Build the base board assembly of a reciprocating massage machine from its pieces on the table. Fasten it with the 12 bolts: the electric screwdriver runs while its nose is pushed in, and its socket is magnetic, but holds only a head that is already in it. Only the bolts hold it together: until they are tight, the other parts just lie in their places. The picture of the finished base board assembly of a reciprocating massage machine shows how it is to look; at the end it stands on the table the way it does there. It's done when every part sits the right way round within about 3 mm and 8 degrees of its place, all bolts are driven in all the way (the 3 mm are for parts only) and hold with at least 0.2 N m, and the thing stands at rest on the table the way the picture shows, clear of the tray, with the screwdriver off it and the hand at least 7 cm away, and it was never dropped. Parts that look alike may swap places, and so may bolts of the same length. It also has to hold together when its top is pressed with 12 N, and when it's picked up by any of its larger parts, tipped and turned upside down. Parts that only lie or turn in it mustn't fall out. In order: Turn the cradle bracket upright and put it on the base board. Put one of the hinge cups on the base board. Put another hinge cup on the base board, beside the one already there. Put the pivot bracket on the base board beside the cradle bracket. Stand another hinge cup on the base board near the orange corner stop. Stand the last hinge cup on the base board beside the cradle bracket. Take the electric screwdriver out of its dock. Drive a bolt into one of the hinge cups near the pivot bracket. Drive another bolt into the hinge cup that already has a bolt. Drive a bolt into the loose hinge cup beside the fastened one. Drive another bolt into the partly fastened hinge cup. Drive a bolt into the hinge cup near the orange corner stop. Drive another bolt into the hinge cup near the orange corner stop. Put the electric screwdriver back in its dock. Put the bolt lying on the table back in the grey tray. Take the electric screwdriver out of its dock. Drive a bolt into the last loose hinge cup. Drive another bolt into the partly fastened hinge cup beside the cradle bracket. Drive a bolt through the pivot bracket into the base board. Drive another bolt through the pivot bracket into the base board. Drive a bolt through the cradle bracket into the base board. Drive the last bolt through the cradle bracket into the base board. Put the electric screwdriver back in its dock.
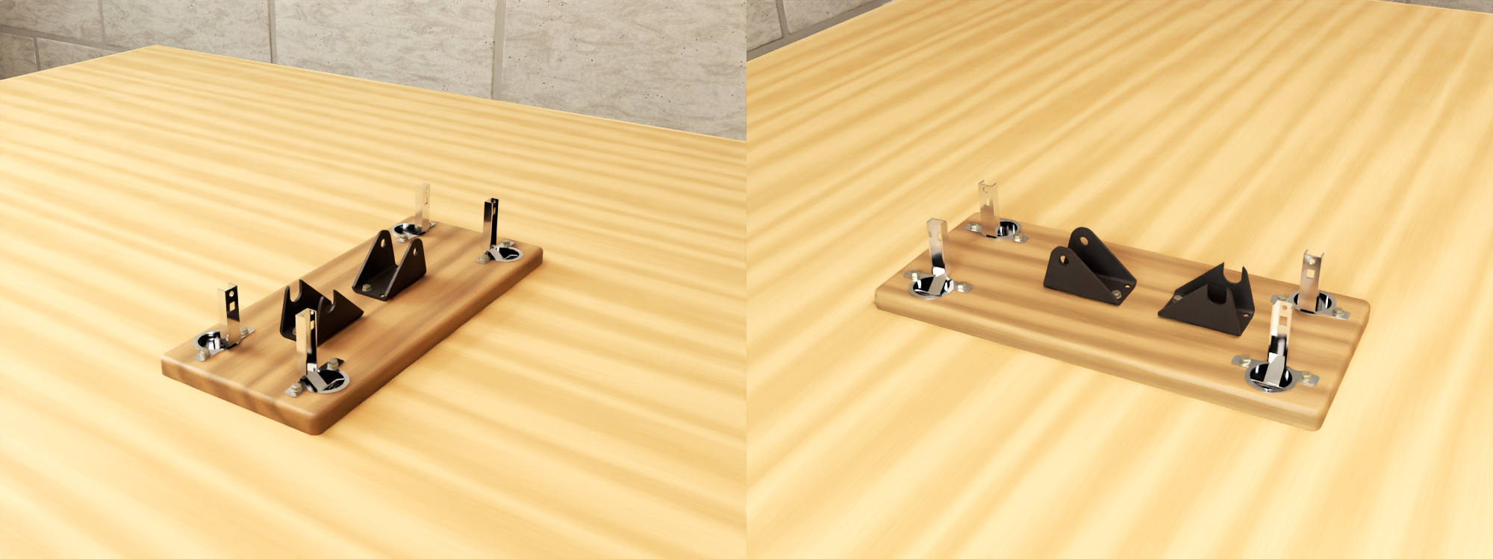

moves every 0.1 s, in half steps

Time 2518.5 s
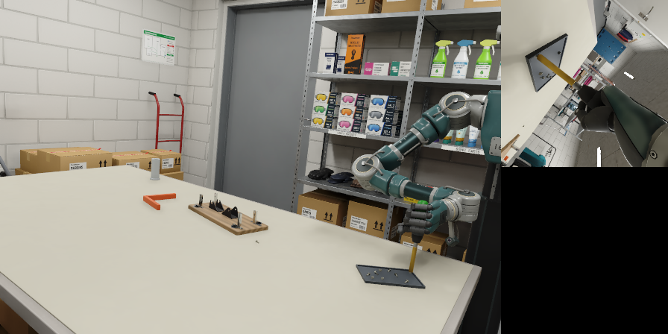C511 R602575493403509524477511403000t535564603i520538567m505537567r491533563l478532559e608557571

R505496502501500502500
R505494502e508510509
R504490500
R500484496504498498500e502500506
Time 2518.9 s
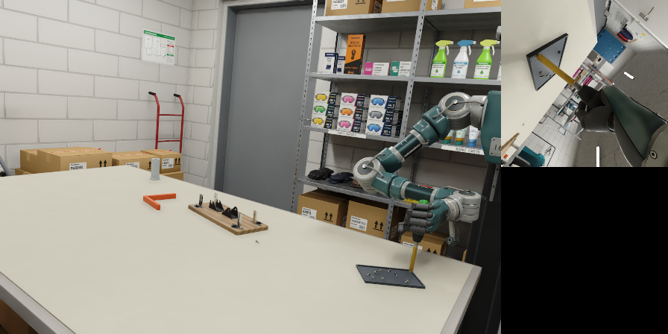C511 R603574494403508524477511403000t535564603i520538567m505537567r491533562l478532559e610559572

R496476486509494496500
R492476475516490491500
R486482462524486485500
R482496453531482480500l500509490
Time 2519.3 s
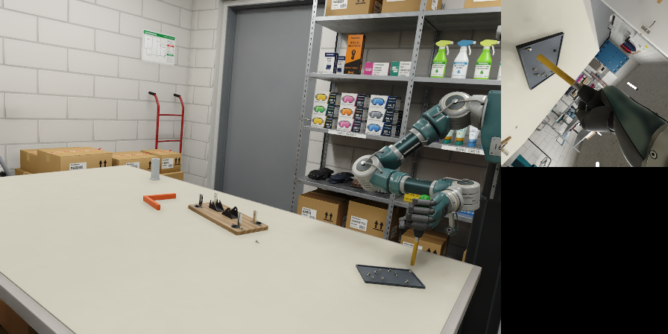C511 R601571490403511520483521404000t535564603i520538567m505537567r491533562l478532559e607557570

R481510450534478477500
R481520450536478476500
R481526450535478474500
R483530451533480471500
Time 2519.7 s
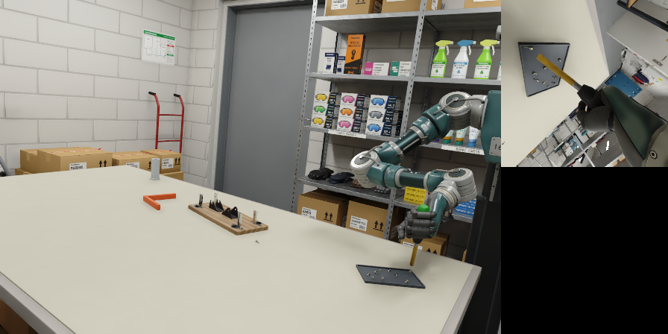C511 R596575477403525508506550414000t535564603i520538567m505537567r491533562l478532560e604553564

R487534453534480468500
R488540457534482468500
R488544462532482467500
R490546465532484467500l500508489
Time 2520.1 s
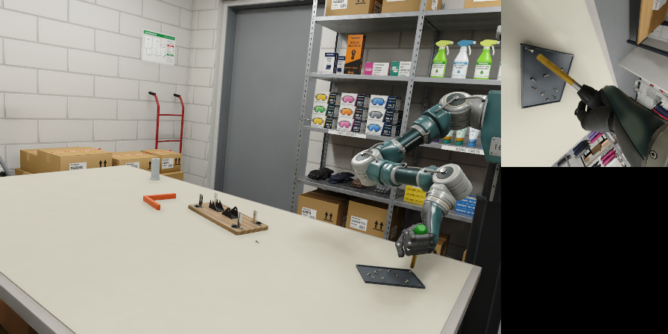C511 R592585467411544504530567432000t535564603i520538567m505537567r491533562l478532560e603550556

R491548469531486465500
R495550474527488467500
R498548481523490473500
R500536489517494480500
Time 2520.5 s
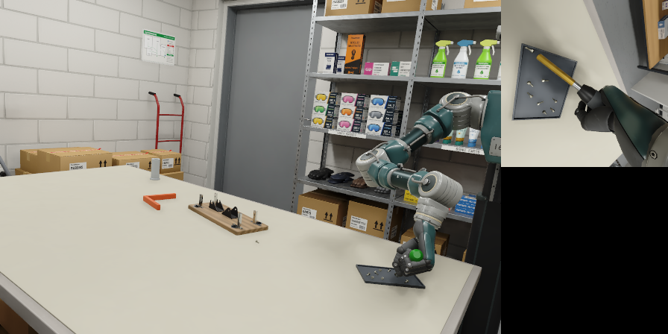C511 R591597461422562509551570450000t535564603i520538567m505537567r491533562l478532560e604549546

R502524495510496487500
R501510497504498494500
hold
R503498501499500498500
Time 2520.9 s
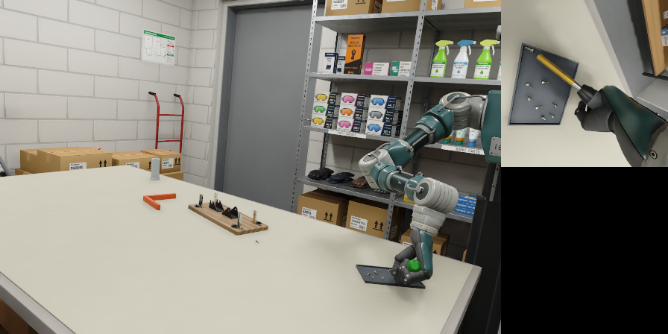C511 R591601460426566511556570455000t535564603i520538567m505537567r491533562l478532560e605549544

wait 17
Rr499511492
hold
hold
hold
hold
hold
hold
hold
hold
hold
hold
hold
Rr498510491
hold
hold
hold
hold
hold
hold
hold
Rr499510492
hold
hold
hold
hold
hold
hold
Rr499510491
hold
hold
hold
hold
hold
hold
hold
hold
hold
hold
hold
hold
hold
hold
Rr499511492
hold
hold
hold
hold
hold
hold
hold
hold
hold
hold
hold
Rr499510491
hold
Ri501508488
hold
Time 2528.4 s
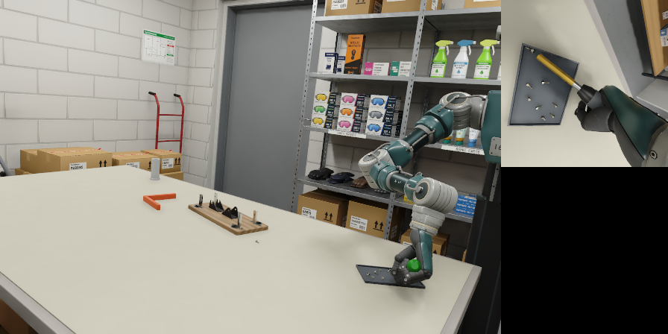C511 R591601460426566510556569455000t535564603i520538567m505537567r491533562l478532560e605549544

hold
hold
hold
hold
hold
hold
hold
hold
Ri501509489
hold
hold
hold
hold
hold
hold
hold
hold
hold
Ri500509489r499511492
hold
hold
hold
hold
hold
hold
hold
hold
Ri501509489
hold
Rl501509489
hold
Rr498510491
hold
hold
hold
hold
Rl500508489
hold
hold
hold
hold
hold
Rr499511492
hold
hold
hold
hold
hold
hold
Rl500508489
hold
Rr499510491
hold
hold
Ri501509489
hold
Rl500508490
hold
hold
hold
hold
hold
hold
hold
hold
hold
Rr499511492
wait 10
Rr499510491
hold
hold
hold
hold
hold
hold
hold
hold
hold
R503498503502502506500l501508489
R504498505505506511500
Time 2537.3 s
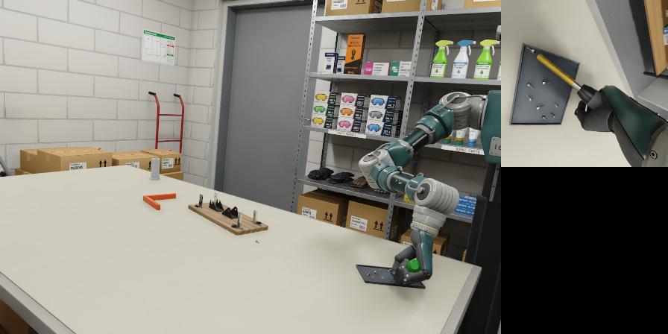C511 R591601461424564512553572455000t535564603i520538567m505537567r491533562l478532560e605549544

R507498506506508515500
R505498507509508516500
R506498508507506510500
R505498507502502504500
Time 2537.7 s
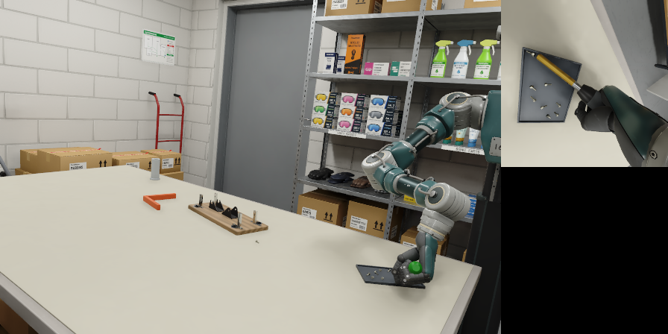C511 R591601462419556518544578456000t535564603i520538567m505537567r491533562l478532560e607549541

R506500508
R505500507
R504500505l500508489
R504500505m500508494
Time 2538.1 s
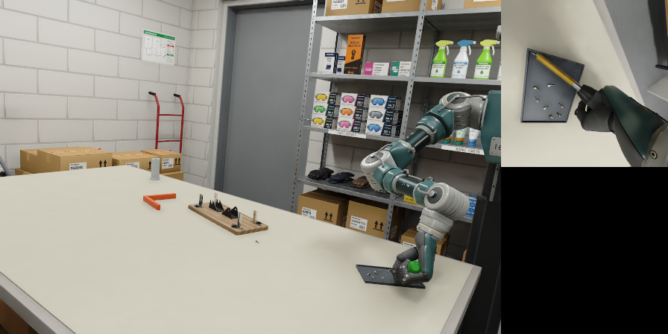C511 R591601464419556518545578456000t535564603i520538567m505537567r491533562l478532560e606549542

R503500507
R503498507l500508490
R503494507503506512500
R501490508508512525500
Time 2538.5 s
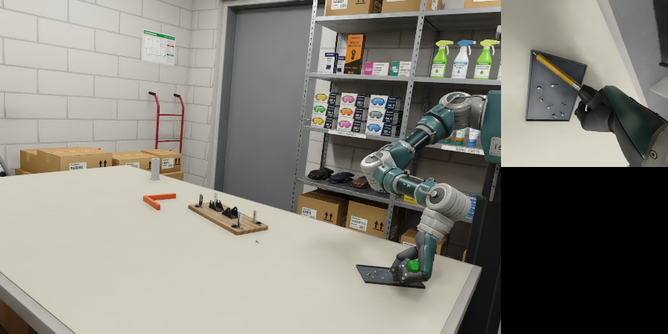C511 R591601465418554520542580457000t535564603i520538567m506537567r491533562l478532560e606549542

R501486508513516531500
R503486507514516533500r498511492
R503492503504506516500
R504504498493494488500
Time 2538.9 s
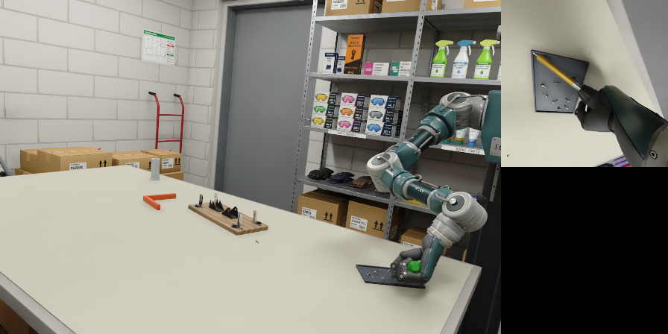C511 R591598466412538530525588460000t535564603i520538567m506537567r490533563l478532560e609549537

R505510496486488471500
R507512495484486468500m500508493
R508512492484484468500r499510492
R508510492484484468500e484496533
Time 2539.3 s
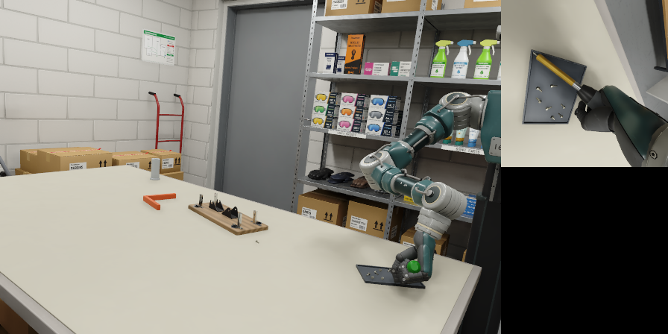C511 R592602464420558517546577456000t535564603i520538567m506537567r490533563l478532560e606550544

R508510494484484468500l500508489
R510508493484486468500
R506502498492494486500
R500494504504506514500
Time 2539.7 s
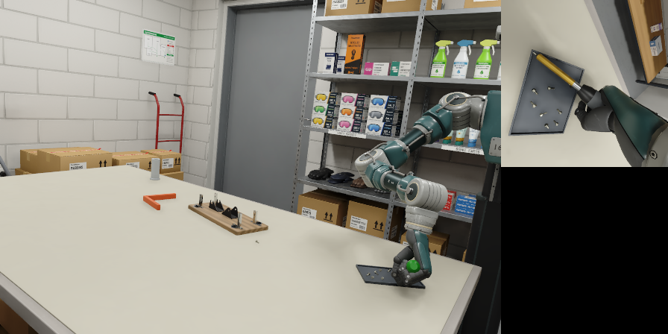C511 R593604463431572506563564455000t535564603i520538567m506537567r490533563l478532560e604549549

R499488507513514529500
R499486507514516533500r499510491
R499486507512516534500
R499486509513516536500
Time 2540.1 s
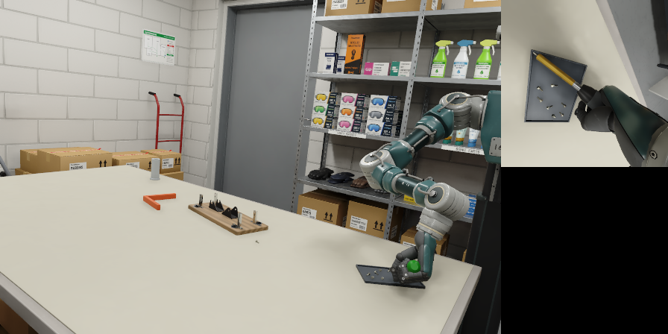C511 R591601465419555519543579456000t535564603i520538567m506537567r490533562l478532560e606549543

R501486508515518535500
R501486508514518533500m499508493
R503488503508512525500
R503490497
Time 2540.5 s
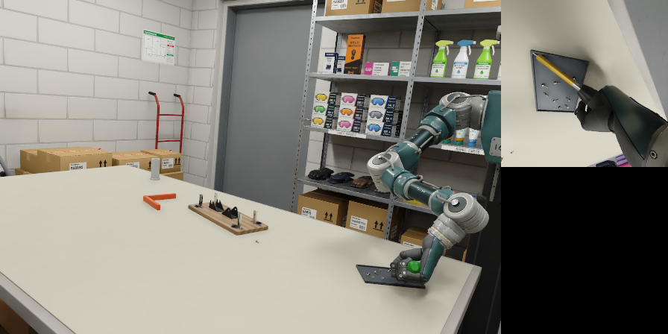C511 R591598467412533533520590462000t535564603i520538567m505537567r490533562l478532560e609549536

R502492495500502504500
R499490494
R499490492
R497488488
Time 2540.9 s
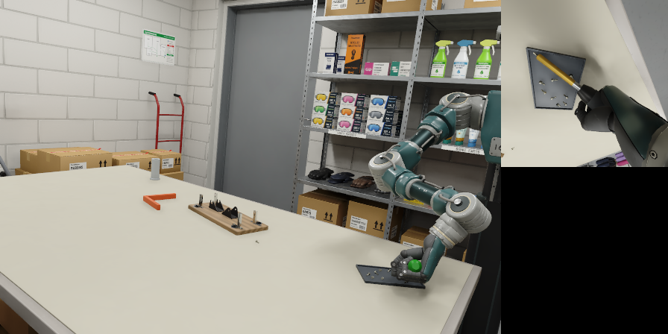C511 R590596465411532534518590461000t535564603i520538567m505537567r491533562l478532560e609548534

R498490490
Rm500508493r500511492
R504498498l501508489
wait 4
Rr498510492
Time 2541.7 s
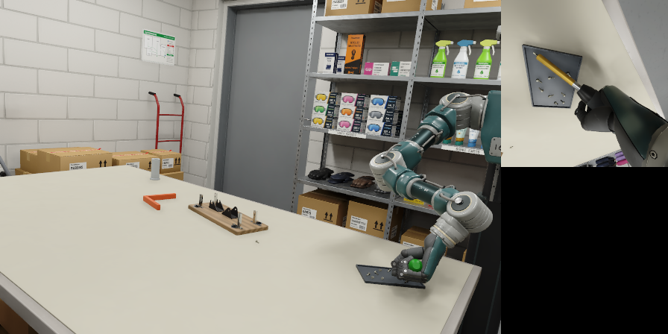C511 R590595464411532534518590461000t535564603i520538567m505537567r491533562l479532559e610548533

Rl500508489
hold
hold
Rl499510489
hold
hold
Rl499510489
hold
hold
Rr499510491
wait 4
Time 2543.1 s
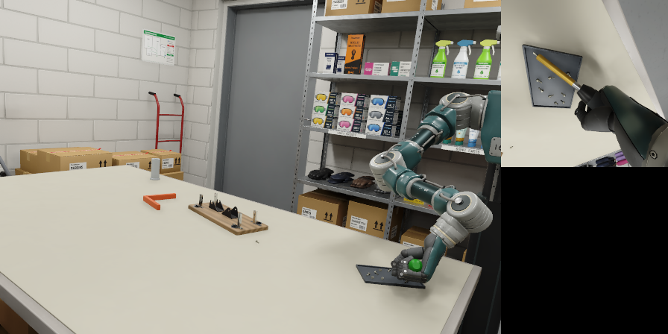C511 R590595464411532534518590461000t535564603i520538567m505537567r491533562l478532559e610548533

hold
hold
hold
Rm500508493
hold
Rr499510492
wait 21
Rr498511492
hold
hold
hold
Ri500509489
hold
hold
hold
hold
Rr499510492
hold
hold
hold
hold
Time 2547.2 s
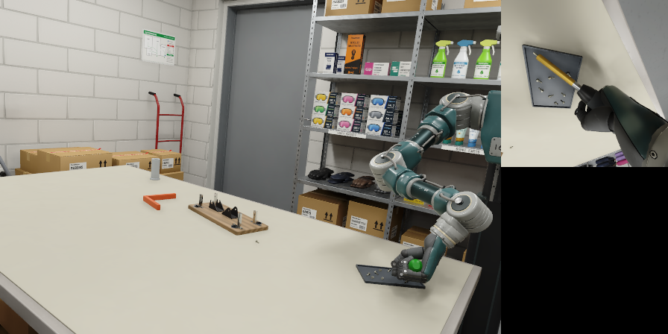C511 R590595464411532534518590461000t535564603i520538567m506537567r490533562l478532559e610548533

hold
Ri501509489
hold
hold
hold
Rm499508493
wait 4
Rr499510492
hold
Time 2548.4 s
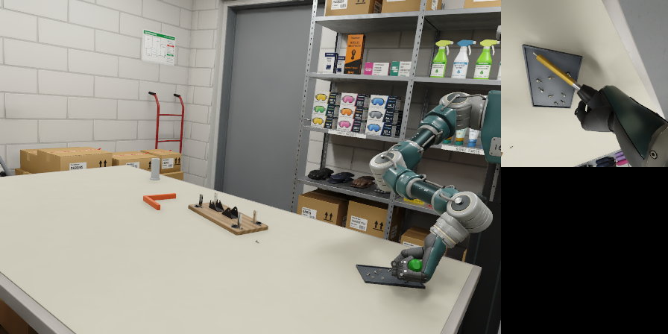C511 R590595464411532534518590461000t535564603i520538567m505537567r491533562l478532559e610548533

hold
hold
Rm500508493
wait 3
Rr499510491
hold
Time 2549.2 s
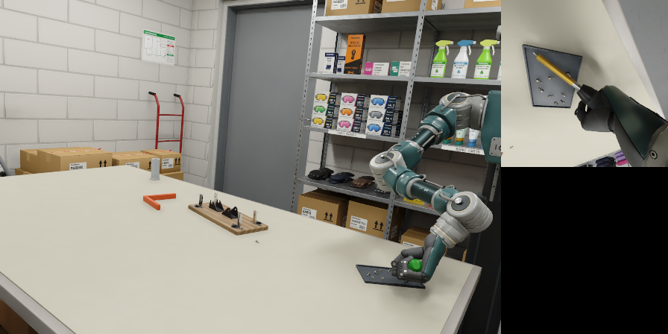C511 R590595464411532534518590461000t535564603i520538567m505537567r491533562l478532559e610548533

hold
hold
hold
Rl499510490
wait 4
Rl499510489
hold
Rr499510492
hold
Rl500509489
Rm500508493
hold
Rl499509489
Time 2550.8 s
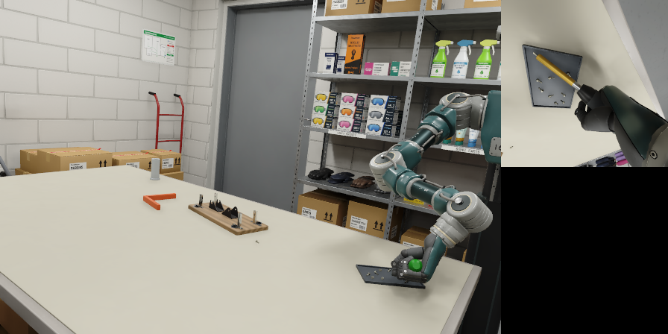C511 R590595464411532534518590461000t535564603i520538567m506537567r491533562l478532559e610548533

hold
hold
hold
hold
hold
hold
Rl500509489
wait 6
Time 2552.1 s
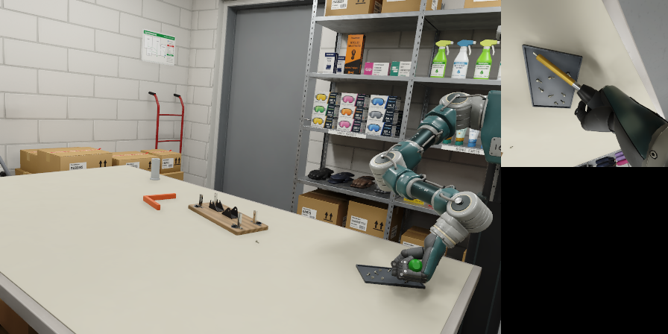C511 R590595464411532534518590461000t535564603i520538567m506537567r491533562l478532559e610548533

hold
hold
hold
hold
hold
hold
hold
hold
Ri501509489
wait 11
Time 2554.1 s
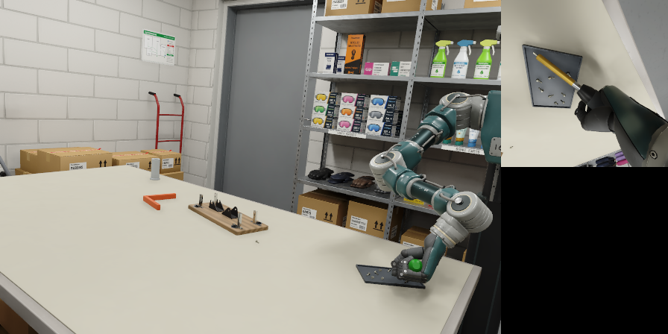C511 R590595464411532534518590461000t535564603i520538567m506537567r491533562l478532559e610548533

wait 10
Rr498510492
hold
Rl500510489
hold
Rm499508494
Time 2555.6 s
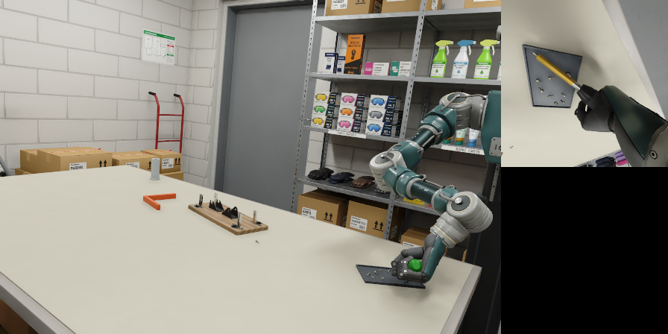C511 R590595464411532534518590461000t535564603i520538567m506537567r490533562l478532559e610548533

Rl501509489
Rl501508489
hold
Rr499510492l500508489
hold
Rm500508493
hold
Rl500508489
hold
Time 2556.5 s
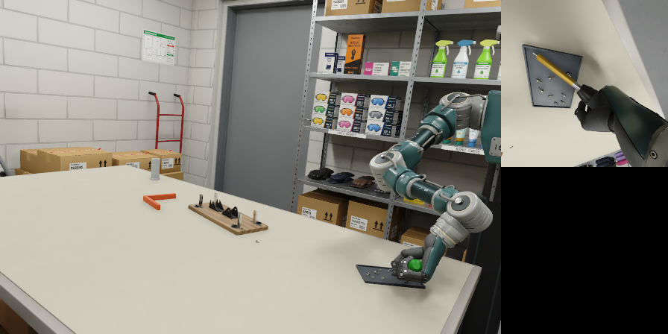C511 R590595464411532534518590461000t535564603i520538567m505537567r491533562l478532559e610548533

hold
hold
hold
hold
Rl499508489
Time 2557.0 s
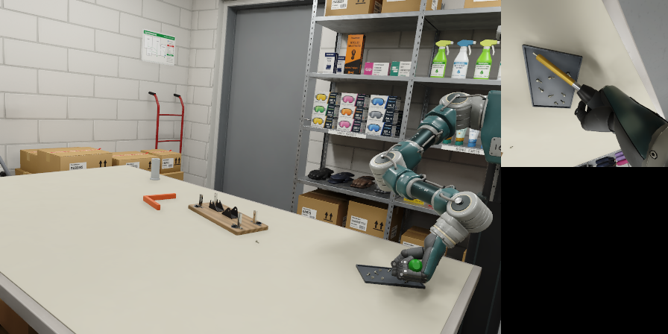C511 R590595464411532534518590461000t535564603i520538567m505537567r491533562l478532559e610548533

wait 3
Ri500509489
hold
Rr499510492
Rl500508489
hold
Rm500507493
hold
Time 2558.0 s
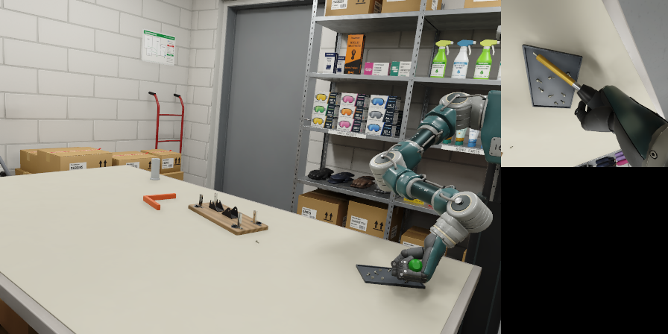C511 R590595464411532534518590461000t535564603i520538567m506537567r491533562l478532559e610548533

hold
hold
Ri501509489
Rl501508489
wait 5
Rm499508493
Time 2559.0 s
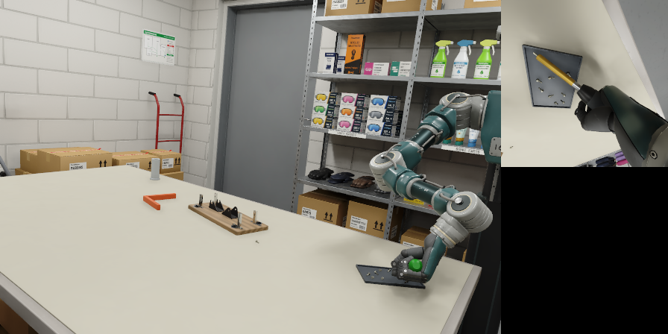C511 R590595464411532534518590461000t535564603i520538567m506537567r491533562l478532559e610548533

hold
Rl500509490
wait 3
Rl500508490
hold
R503492501498500501500m500508494
R502484504497502503500
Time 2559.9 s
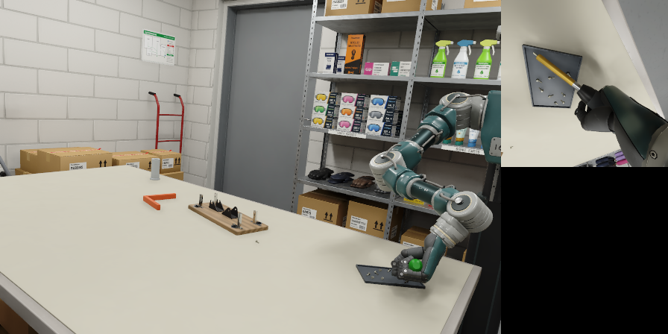C511 R590595464411532534518590461000t535564603i520538567m505537567r491533562l478532559e610548533

R497470512494504507500
R485460521489506511500
R470456537487508514500
R456462549487510516500
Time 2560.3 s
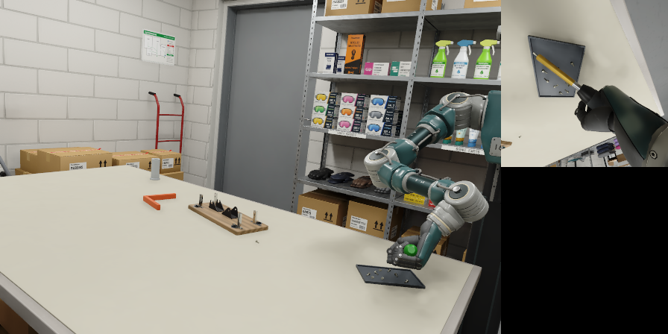C511 R587589467410528534511589455000t535564603i520538567m505537567r491533562l478532559e606546538

R446466558487512516500
R441468562487512514500l499508490
R442468564488510514500
R442470564489510515500
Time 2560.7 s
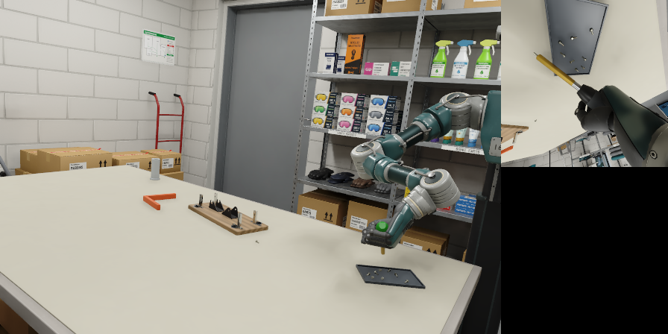C511 R573580482411520540495584445000t535564603i520538567m505537567r491533562l478532559e599543552

R444470563487512514500m500508493
R441472562487512514500e479474563
R442472564487512514500l500508490
R443474565488514512500
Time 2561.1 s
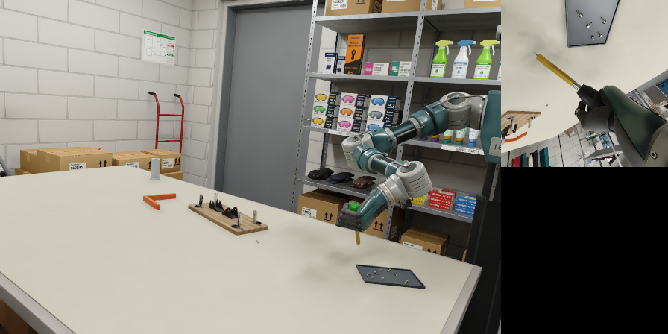C511 R560574496412515546480576438000t535564603i520538567m506537567r491533562l478532559e594538566

R444476567488514512500
R443476565486512513500r499510491
R444478567486514513500
R446478567487514510500
